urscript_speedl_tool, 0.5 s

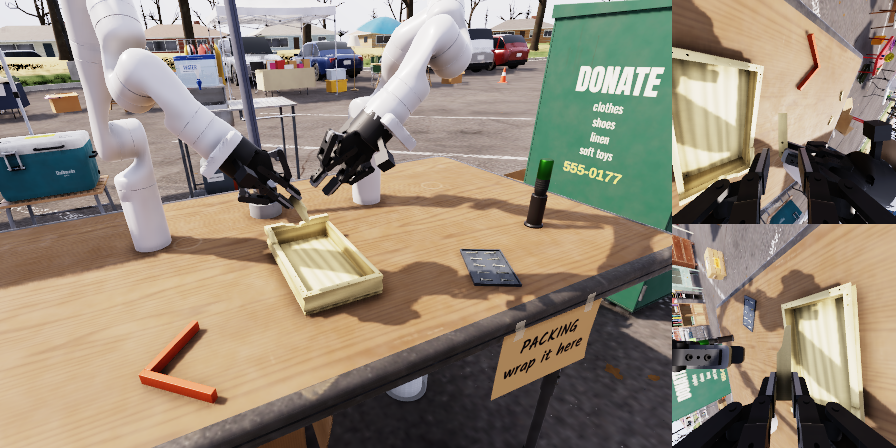R -106 253 673, 69 71 16, -69 70 -15, 15. L -26 222 664, -69 71 -14, -58 -66 -47, 31. Camera 460, -2 43 90, 100 4 0

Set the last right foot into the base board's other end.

speedl(in_tool([0.000, 0.000, 0.000, 0.00, 0.00, 0.00]), a=5) # right
rq_move(255) # right
speedl(in_tool([0.001, -0.003, 0.049, -0.01, 0.03, -0.01]), a=5) # left
rq_move(161) # left
